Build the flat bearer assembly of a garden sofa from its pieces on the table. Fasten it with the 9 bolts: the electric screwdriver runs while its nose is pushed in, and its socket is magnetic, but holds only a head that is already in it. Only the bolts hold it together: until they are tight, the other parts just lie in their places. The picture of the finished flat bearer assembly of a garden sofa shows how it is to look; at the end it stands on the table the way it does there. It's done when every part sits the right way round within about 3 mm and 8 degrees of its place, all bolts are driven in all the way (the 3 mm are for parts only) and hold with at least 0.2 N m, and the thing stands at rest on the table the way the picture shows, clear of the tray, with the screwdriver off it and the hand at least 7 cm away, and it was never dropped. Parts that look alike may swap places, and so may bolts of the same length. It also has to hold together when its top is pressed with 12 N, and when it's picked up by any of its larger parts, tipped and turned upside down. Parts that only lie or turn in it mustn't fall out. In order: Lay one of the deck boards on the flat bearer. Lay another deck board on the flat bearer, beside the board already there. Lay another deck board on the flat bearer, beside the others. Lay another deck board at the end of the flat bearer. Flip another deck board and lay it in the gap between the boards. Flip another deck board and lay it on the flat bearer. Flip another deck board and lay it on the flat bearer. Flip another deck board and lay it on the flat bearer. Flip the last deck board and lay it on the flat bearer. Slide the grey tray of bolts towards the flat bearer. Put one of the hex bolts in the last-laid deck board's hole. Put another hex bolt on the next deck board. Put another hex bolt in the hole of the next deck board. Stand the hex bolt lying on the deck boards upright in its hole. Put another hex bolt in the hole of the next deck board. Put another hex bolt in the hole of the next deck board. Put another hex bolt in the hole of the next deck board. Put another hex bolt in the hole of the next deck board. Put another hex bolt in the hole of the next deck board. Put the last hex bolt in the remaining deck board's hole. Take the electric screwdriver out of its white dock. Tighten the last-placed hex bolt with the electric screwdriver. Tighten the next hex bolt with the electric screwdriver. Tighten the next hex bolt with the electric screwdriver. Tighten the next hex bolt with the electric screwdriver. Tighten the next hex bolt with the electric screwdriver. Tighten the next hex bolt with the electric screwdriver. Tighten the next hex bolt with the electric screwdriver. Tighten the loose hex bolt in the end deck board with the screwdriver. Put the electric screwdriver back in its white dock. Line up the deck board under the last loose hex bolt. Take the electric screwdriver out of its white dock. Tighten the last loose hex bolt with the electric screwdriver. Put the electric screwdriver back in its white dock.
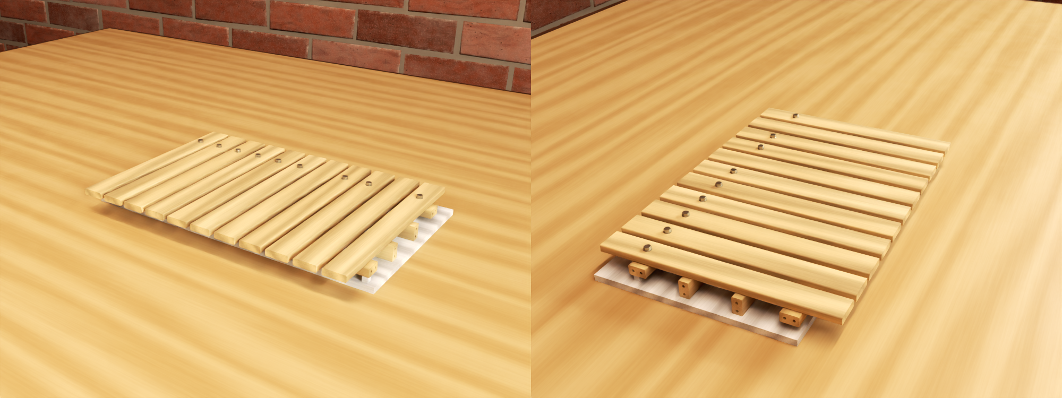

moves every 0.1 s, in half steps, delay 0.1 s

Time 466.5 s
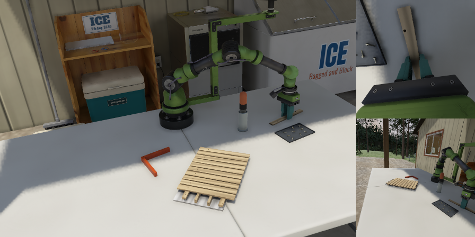C529 R613714616500600500446500584023e544622603

hold
hold
hold
R500500500500500500497
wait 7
R500498498
R502496498
R508496497
R519496496
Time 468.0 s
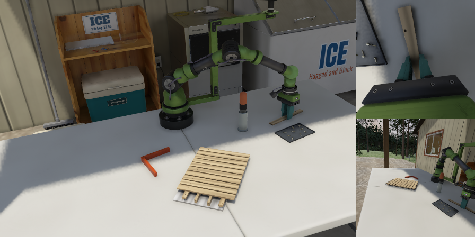C529 R613714616500600500446500584022e544622603

R531498493
R539498488
R542500486
R535502491
R523504494
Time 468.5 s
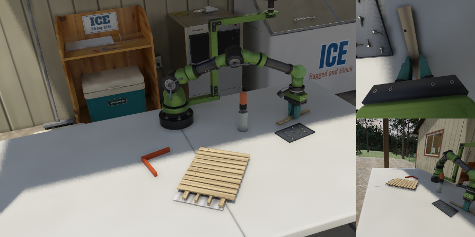C529 R621713613499600500446500584022e548629606

R512504497
hold
hold
hold
hold
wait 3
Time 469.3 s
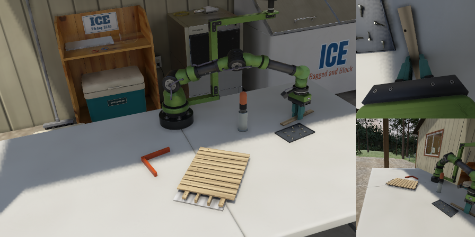C529 R624714613500600500446500584022e550633607

hold
R500500500500500500513
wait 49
R500498500
R500492500
R500482500500502500500
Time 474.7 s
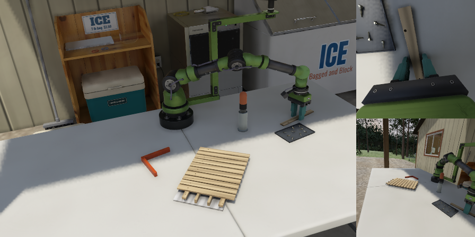C529 R624713613500600500446500584035e550633607

R500472500500508500500
R496470498500520502500
R491472493498534504500
R487476491497550506500
R481484490499564508500
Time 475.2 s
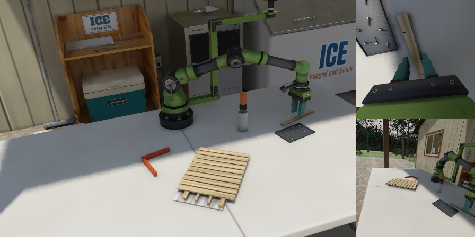C529 R623706612498600499464500593035e549629608

R479490490499572508500
R479494490499574508500e495494491
R481494492501576508500
R481494490503576508500
R481494490505576509500
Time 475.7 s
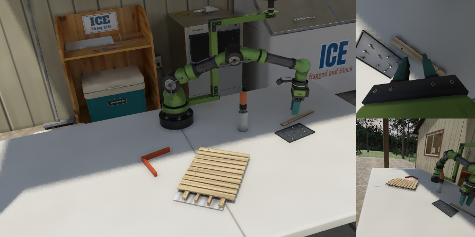C529 R618704609491600503532500595035e547626606

R481496490505576509500
R481496492505576507500
R483496490506576505500
R483494492508576505500
R483496492508576505500
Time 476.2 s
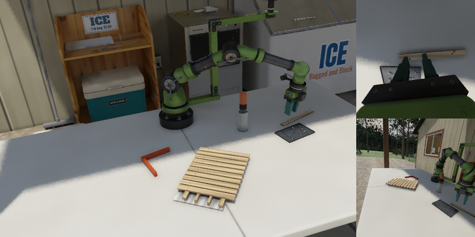C529 R613703607491599514583500556035e544622603

R485498490508576503500
R487502489508576501500
R487502491508574499500
R485502490508576499500
R485502488508576497500
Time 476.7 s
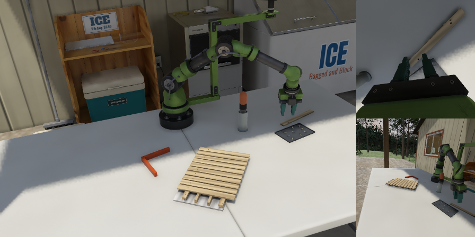C529 R609702604506597525598499480035e535612600

R487504487508576497500
R489504487508572497500
R491502487506564497500
R493502489504550496500
R495502493502534496500
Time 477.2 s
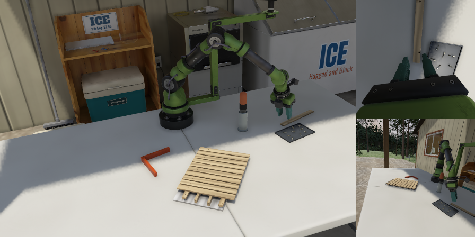C529 R606703601524595522568500427035e529605602

R496502498500520498500e492492501
hold
hold
hold
hold
hold
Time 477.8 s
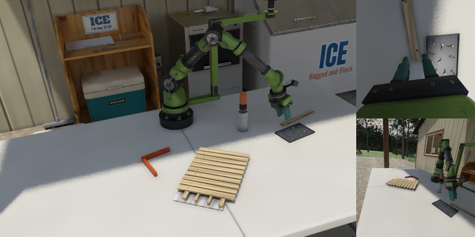C529 R605704600529594518554500416035e527603603

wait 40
R500502500
R500508502
R502518504
R506526505
R506530503500502500500
R504528502
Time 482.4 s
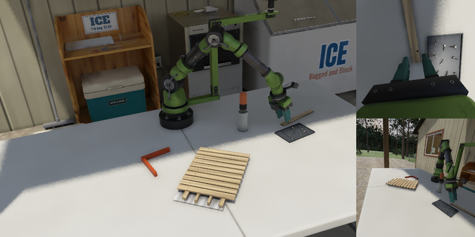C529 R606707601529594518554500416035e529605602

R502522502
R500516500
R500512500
R500508500
R500504500
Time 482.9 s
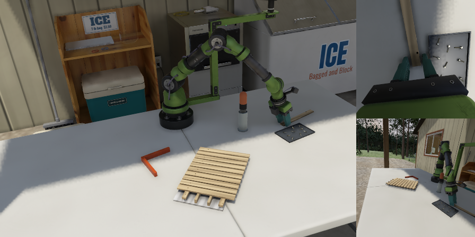C529 R606713601529594518554500416035e532607601

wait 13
R500500500500500500497
R500498502
hold
R500498500500500500497
hold
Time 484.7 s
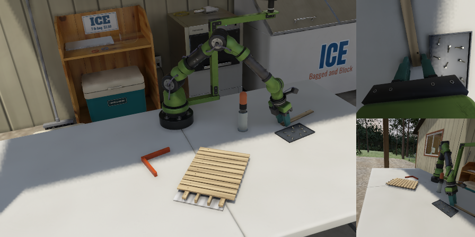C529 R606713601529594518554500416029e532607601

R500500500500500500497
hold
R500500500500500500497
hold
R500500500500500500497
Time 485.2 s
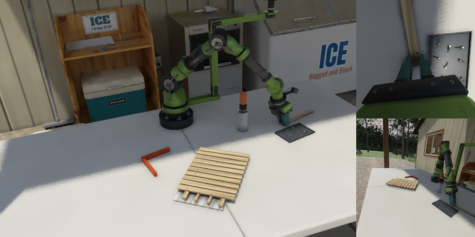C529 R606713601529594518554500416022e532607601

hold
R500500500500500500497
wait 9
R500494498
R500486498
R500474498
R500462500
R494450497498500504500
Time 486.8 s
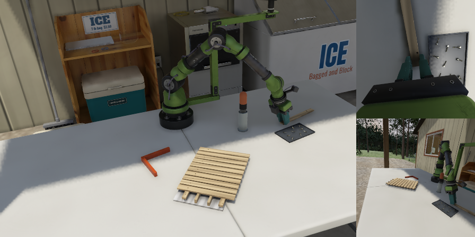C529 R606710601529594518554500416022e530606602

R485440492495502510500
R469434487490506517500
R456434481485508525500
R442432476483510532500e474474523
R433430471480512538500e475480512
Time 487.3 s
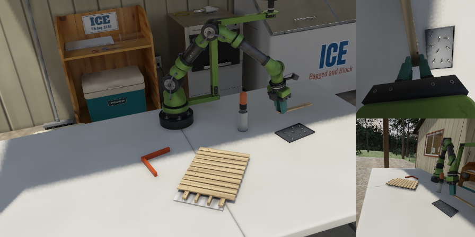C529 R599694598518598510551500414022e524598610

R425428468478512544500e481486508
R421428470477512546500e489492505
R419428466479514548500
R415430463481514550500e500502496
R409434461481514552500
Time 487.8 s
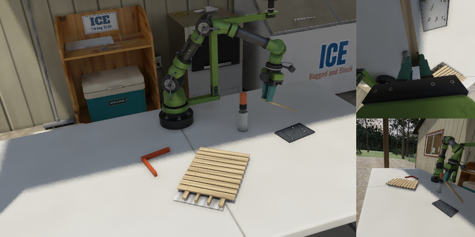C529 R579674590478597491540500408022e519594612

R406438456480516554500
R402446458482516559500e511508493
R400454458484516561500
R400470458486516559500
R403488460488514559500
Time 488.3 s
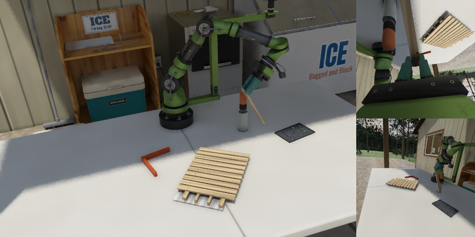C529 R551657577428568482524500403022e521596611

R409510463488514557500
R417528468491514553500
R434538473494510544500
R458542480497508534500
R487536487498506520500
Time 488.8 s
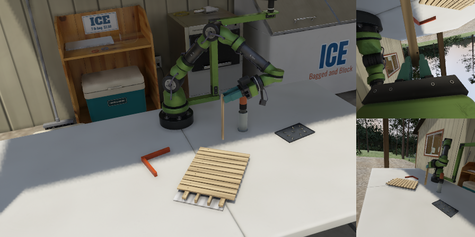C529 R529662568404527488512500401022e530604608

R515528493
R542522500501502492500
R560520506502500478500
R570524507503500468500
R574528507504500462500
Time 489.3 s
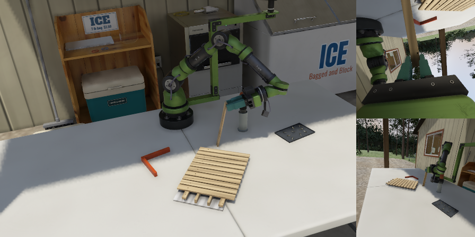C529 R538669568405531490510499400022e536610606

R576532508504500460500
R576534508504500458500
R574538507504500458500
R570540507504500456500
R564544506504500456500
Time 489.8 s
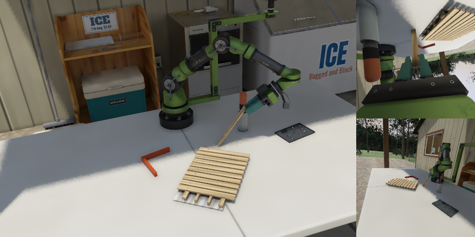C529 R557677570420560492510500400023e536612602

R560548506504500456500
R556552506504500458500
R554556505504500458500
R548556505504500456500
R542556504504500458500e471488471
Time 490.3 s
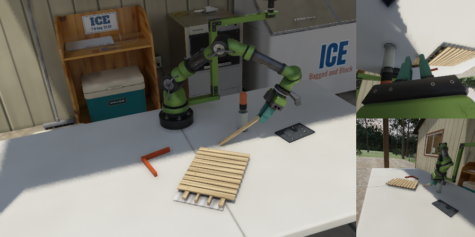C529 R574692571451587495510500400023e532611595

R536552504504500462500
R528548503503500466500
R522542504503500470500
R516536504503502474500
R512532501502502478500
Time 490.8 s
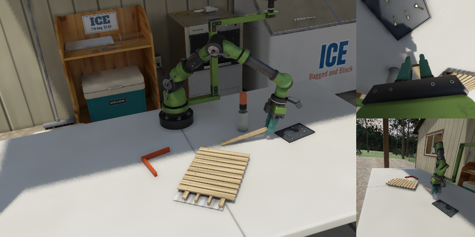C529 R581705572481598498510500400023e526610589

R510530501502500480500
R508528501500498482500
R506524501499500486500
R504518500501500490500
R502512498501500492500
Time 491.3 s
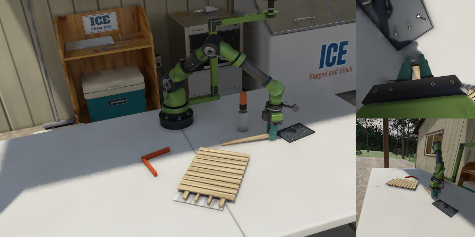C529 R584712573496600499510499400022e524609587

hold
R502500500
hold
hold
hold
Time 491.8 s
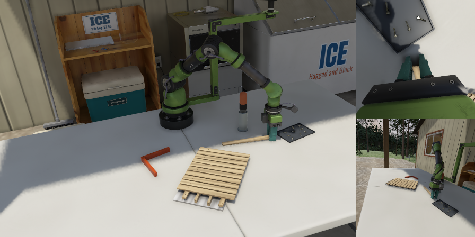C529 R584714572500600499510499400022e523610586

hold
hold
R500500500500500500513
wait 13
R500496500
R498490500
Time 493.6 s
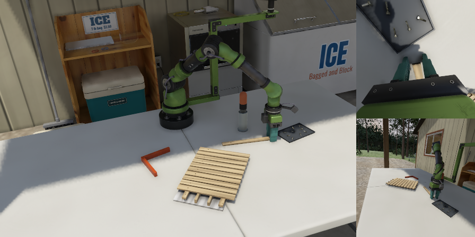C529 R584714572500600499510499400035e523610586

R490480497
R478470496
R458464494
R435464491
R417468490e433456509
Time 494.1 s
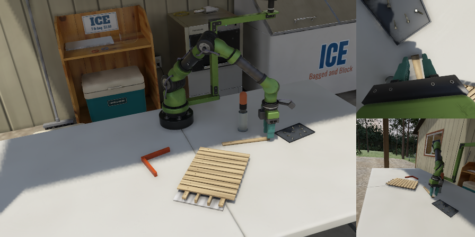C529 R579708571500600499510499400035e518604588

R404476490
R404486492
R416494494
R436500496
R456502496
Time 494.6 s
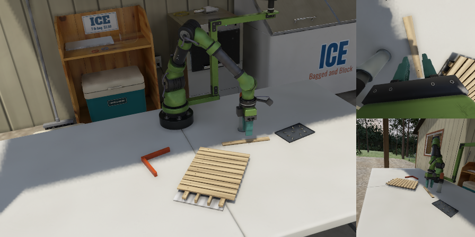C529 R555702569500600499509499400035e501593593

R474502497
R488502499
hold
hold
hold
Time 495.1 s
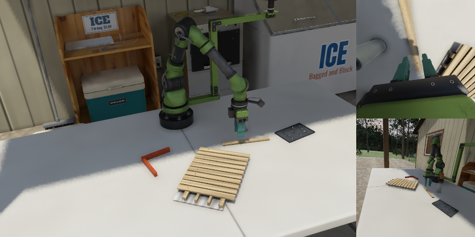C529 R548702568500600500510500400035e498592594

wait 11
R500502500
R502510500
R502520502
R502532500
R502538498
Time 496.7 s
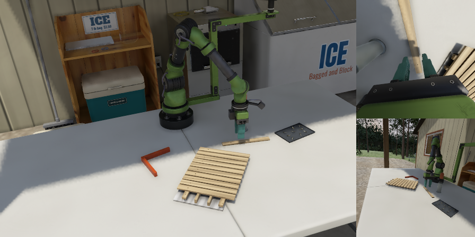C529 R549707569500600500510500400035e500593592

R502536500
R502530500
R500520500
R500512498
R500508500
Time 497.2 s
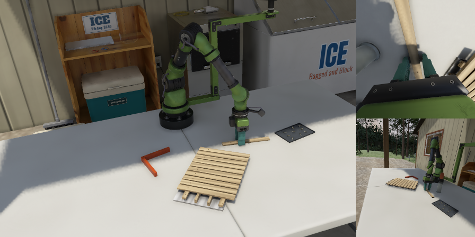C529 R549714569500600500510500400035e503596589

R500504500
R500502500
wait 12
R500496500
R500492502500498500497
hold
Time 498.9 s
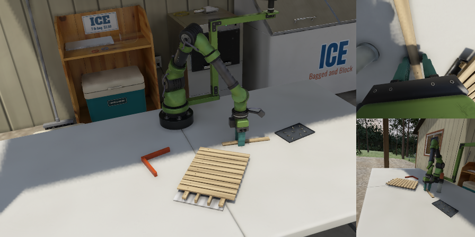C529 R549714569500600500510500400035e503596589

hold
hold
R500500500500502500497
hold
R500500500500500500497
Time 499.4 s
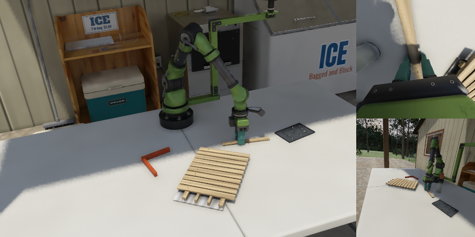C529 R549713569500600500510500400030e503596589

hold
R500500500500500500497
hold
R500500500500500500497
hold
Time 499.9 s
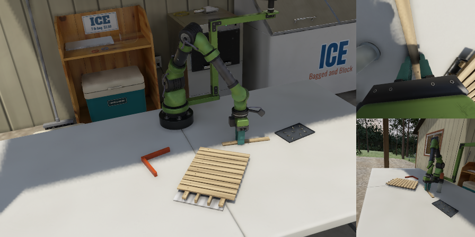C529 R549713569500600500510500400024e503596589

R500500500500500500497
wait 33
R500494500
R500486498
R500474498e483492506
R500464498
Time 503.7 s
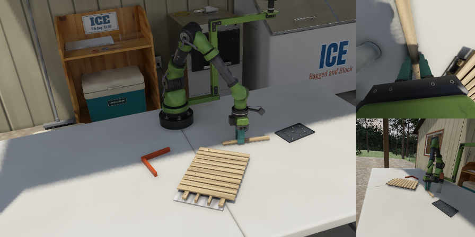C529 R549710569500600500510500400022e501595590

R495456491
R488454481500502500500
R478460464500506500500
R467468448502508500500
R459474432502512500500
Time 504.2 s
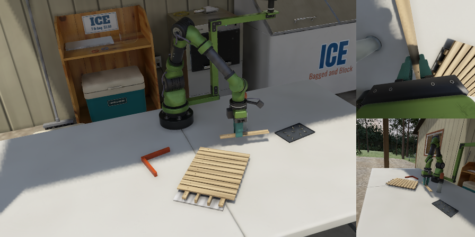C529 R545700563500600500507500400022e496591594

R454478421500514500500
R450484415500514502500
R450488413500512502500
R448492412500512500500
R448496412498514500500
